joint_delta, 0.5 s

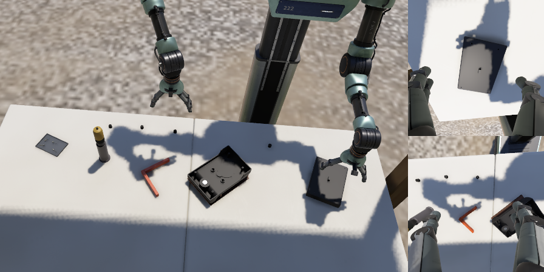R joints -41 85 112 68 -54 -63, 311 -468 1018, 0 0 -100, 0 100 0, 126, tips 0 -75 146, 12 74 147, -12 74 147. L joints 14 -2 73 -2 -88 79, 494 225 907, 0 0 -100, -20 -98 0, 126, tips 0 80 140, 12 -85 141, -12 -85 141. Torso joints 938. Base. Camera 1281 -384 2164, -59 4 -81, -4 100 7

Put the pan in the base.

R502497500499497499500 L466491400493637427500t500511496i500495496m500495496
